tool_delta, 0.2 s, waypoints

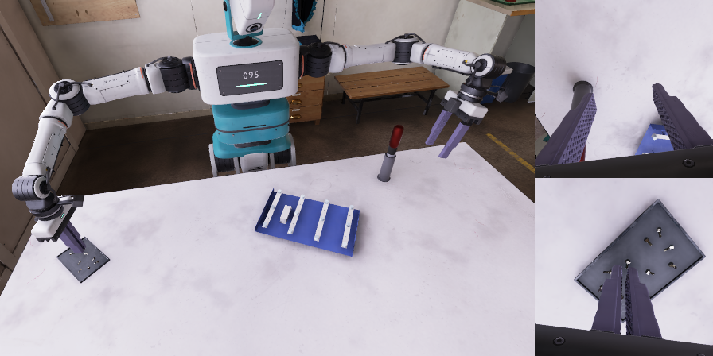R -611 765 536, 0 100 0, 2 0 -100, 6. L 523 599 774, -25 96 -11, 10 -9 -99, 70. Base. Camera 801, -2 68 74, 100 4 0

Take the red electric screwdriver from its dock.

R500500500500500500502 L511483488500501476500
